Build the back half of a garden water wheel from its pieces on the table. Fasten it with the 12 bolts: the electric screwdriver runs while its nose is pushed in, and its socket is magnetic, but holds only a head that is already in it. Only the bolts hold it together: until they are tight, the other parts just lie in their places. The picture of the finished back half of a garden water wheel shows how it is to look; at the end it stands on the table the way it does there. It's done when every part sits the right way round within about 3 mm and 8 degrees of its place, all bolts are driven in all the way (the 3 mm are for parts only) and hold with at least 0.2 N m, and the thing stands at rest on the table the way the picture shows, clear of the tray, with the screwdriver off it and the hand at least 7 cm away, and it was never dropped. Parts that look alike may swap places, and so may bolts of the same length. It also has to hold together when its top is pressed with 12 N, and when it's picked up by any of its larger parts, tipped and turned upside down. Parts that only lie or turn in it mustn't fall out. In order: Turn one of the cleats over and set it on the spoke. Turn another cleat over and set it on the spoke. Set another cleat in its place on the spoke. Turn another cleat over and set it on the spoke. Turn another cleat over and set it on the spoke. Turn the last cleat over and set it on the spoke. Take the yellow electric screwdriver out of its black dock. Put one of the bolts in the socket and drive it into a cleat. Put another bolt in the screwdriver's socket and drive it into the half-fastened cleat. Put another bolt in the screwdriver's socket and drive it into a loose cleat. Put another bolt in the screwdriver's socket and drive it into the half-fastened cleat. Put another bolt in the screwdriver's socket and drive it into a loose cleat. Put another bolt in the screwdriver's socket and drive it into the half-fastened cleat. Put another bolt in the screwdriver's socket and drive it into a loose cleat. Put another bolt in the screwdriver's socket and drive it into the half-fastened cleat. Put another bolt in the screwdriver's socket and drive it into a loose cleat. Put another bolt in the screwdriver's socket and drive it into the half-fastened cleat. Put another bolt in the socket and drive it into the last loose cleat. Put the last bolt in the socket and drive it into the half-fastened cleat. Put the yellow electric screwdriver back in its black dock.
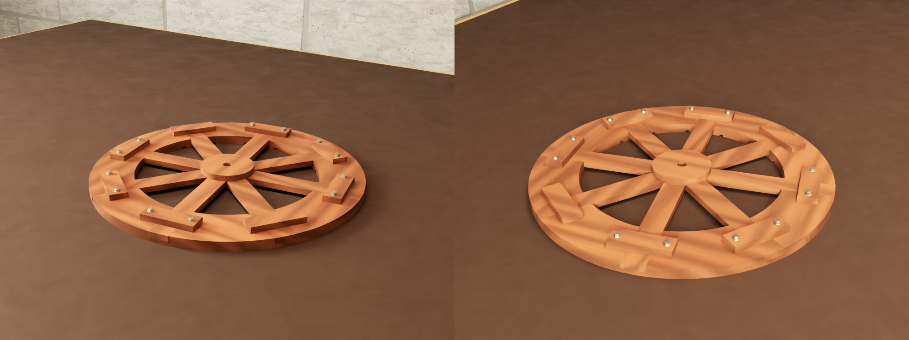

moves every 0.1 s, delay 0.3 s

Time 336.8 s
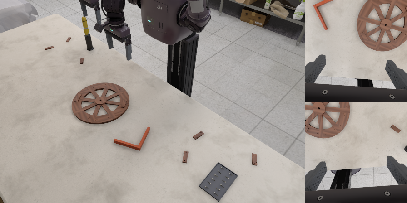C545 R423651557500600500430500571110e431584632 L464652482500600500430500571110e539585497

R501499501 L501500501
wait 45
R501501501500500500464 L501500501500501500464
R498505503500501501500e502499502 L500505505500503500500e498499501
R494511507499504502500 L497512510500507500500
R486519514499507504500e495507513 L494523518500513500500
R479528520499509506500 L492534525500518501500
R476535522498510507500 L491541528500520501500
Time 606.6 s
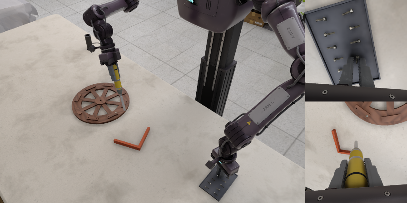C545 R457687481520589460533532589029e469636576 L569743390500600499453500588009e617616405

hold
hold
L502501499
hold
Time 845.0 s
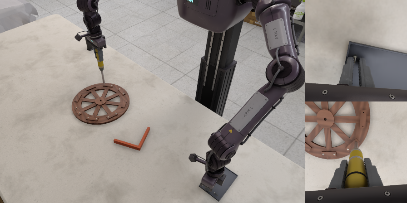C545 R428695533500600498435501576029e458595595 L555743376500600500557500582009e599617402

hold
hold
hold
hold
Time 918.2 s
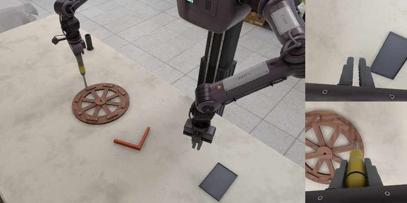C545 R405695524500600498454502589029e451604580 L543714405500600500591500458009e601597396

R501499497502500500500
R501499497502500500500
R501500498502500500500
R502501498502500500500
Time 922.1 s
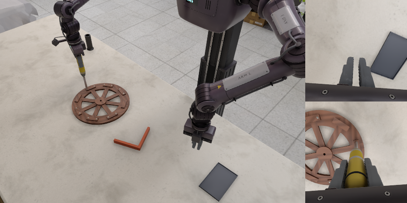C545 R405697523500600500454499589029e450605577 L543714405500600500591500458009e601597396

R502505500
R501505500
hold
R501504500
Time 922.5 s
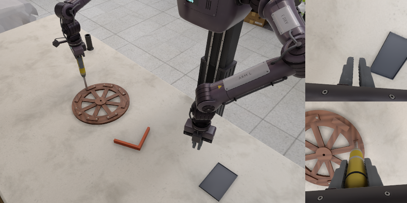C545 R405698523499600501454499589029e450606576 L543714405500600500591500458009e601597396

hold
hold
hold
hold
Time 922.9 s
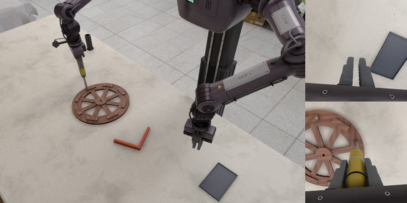C545 R405699523500600501454499589029e450606576 L543714405500600500591500458009e600597396

hold
R502503501
Re499499497
hold
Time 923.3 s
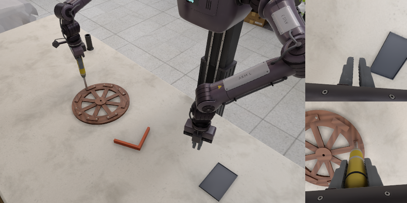C545 R405699523500600501454499589029e450606576 L543714405500600500591500458009e600597396

hold
R502504500
hold
hold
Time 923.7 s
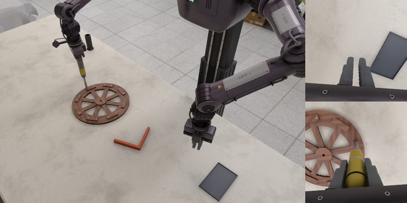C545 R405699523500600501454499589029e450605576 L543714405500600500591500458009e600597396

hold
R502504500
hold
hold
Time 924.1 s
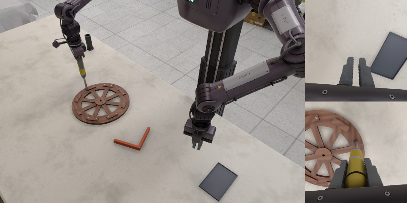C545 R405699523500600501454499589029e450606576 L543714405500600500591500458009e600597396

hold
hold
hold
R502504501
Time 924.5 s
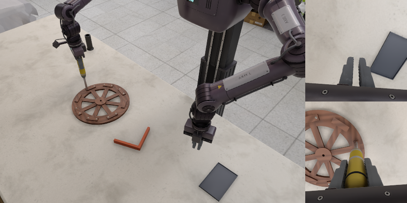C545 R405699523499600501454499589029e450606575 L543714405500600500591500458009e600597396

hold
hold
hold
hold
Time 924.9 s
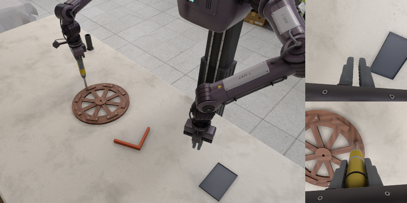C545 R405699523499600501454499589029e450606576 L543714405500600500591500458009e600597396

R501504501
hold
R501504500
hold
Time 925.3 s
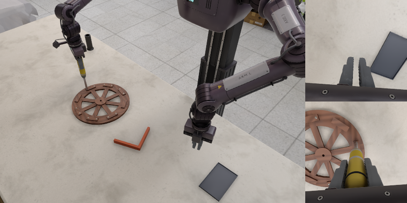C545 R405700523499600501454499589029e450606576 L543714405500600500591500458009e600597396

hold
hold
hold
hold
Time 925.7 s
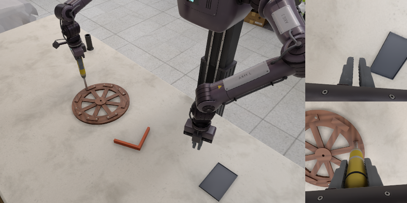C545 R405700523500600501454499589029e450606575 L543714405500600500591500458009e600597396

hold
R501503501
hold
hold
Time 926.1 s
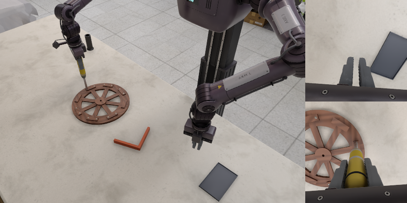C545 R405700523500600501454499589029e450606575 L543714405500600500591500458009e600597396

hold
hold
hold
hold
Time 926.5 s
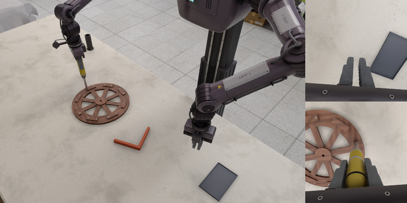C545 R405700523500600501453499588029e450606575 L543714405500600500591500458009e600597396

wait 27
R500502501
R497500506496500498500
R494498513493500497500
R492500518490500495500
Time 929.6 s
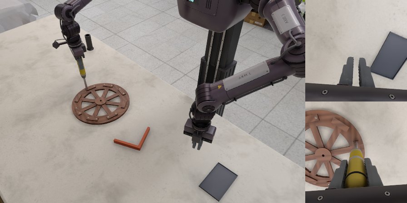C545 R405700523500600501454499589029e450606575 L543714405500600500591500458009e600597396

R491503520488500494500
R491504520487500494500
R491505519488500495500
R492506518488500494500
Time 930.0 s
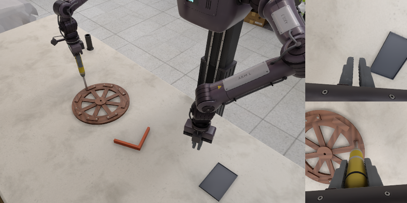C545 R402699527506599490454512588029e451605579 L543714405500600500591500458009e600597396

R493506516489500494500
R495499510492500497500e493503480
R497490505496500499500
R499481503498500500500e497490502
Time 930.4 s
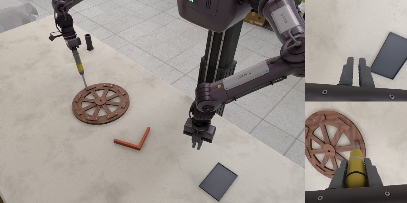C545 R397702536519592466457539582029e450607574 L543713405500600500591500458009e600597396

R504477503
R505469502e501482515
R504462500
R503465499
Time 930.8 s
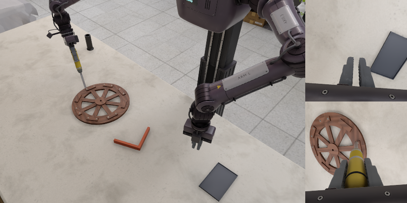C545 R395698539521590461458544579029e449604576 L543714405501600500591500458009e601597396

R503476499
R503487500
hold
hold
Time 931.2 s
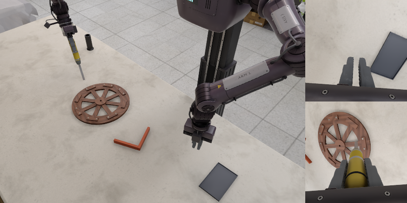C545 R396685539521590461458544579029e450598582 L543713405500600500591500458009e600597396

hold
R503498500499500500500
hold
hold
B499497497
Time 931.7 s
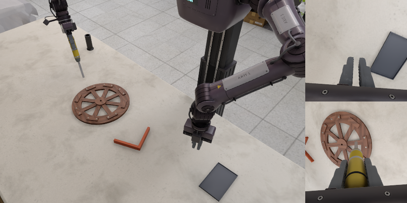C545 R396682539521590461458545579029e451597583 L543714405500600500591500458009e600597396

B494489489
B487478477
B481468465
B476459455
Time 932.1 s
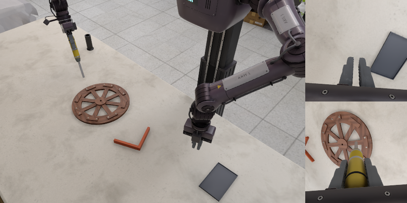C545 R396682540521589460459545579029e451597586 L542714406500600500590500457009e598597398

B472453448
B470450445
B470450445
B471453449
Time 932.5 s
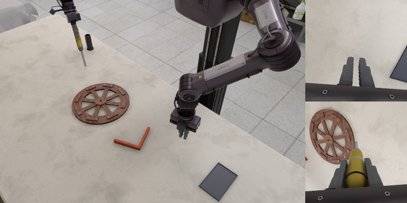C545 R396682578516589458468545584029e456596621 L525714427500600500585500447009e578597414

B474458454
B480465462
B486475472
B492486484
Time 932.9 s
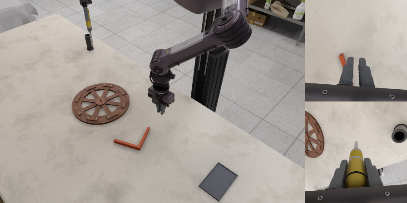C545 R400683625510589456481545587029e465596653 L506713458501600500576499435009e560597433

hold
hold
hold
hold
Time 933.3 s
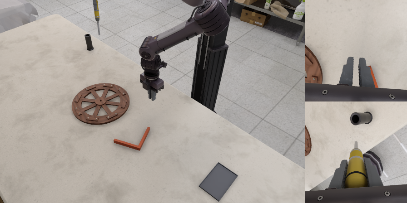C545 R407682654505589455489545588029e474596675 L498713477501600499570499429009e548597447

L501497504
hold
hold
hold
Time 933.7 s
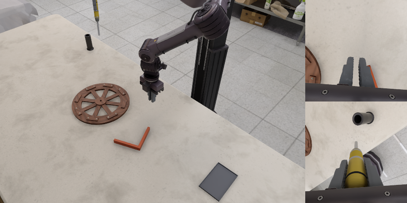C545 R407682651506589456488545589029e473597674 L498714475500600500570500429009e549597447

hold
hold
hold
L501499501
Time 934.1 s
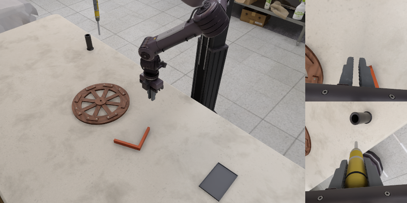C545 R407682652506589455488545589029e473597674 L498713476500600500570500429009e548597447

R502496499501500500500
R499490495503500500500
R494481489506500501500e496490498
R488471482510500502500e492484495
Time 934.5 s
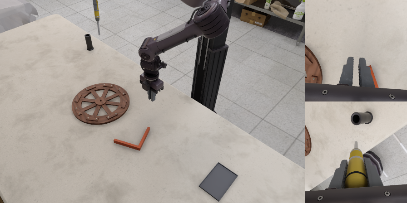C545 R407682652506589456488545589029e474596674 L498713476500600500570500429009e548597447

R482467476515500502500e484483486
R477475470519500503500e474483473
R474487469520500503500e469485464 Le498500501
R476503472518500503500e468489458
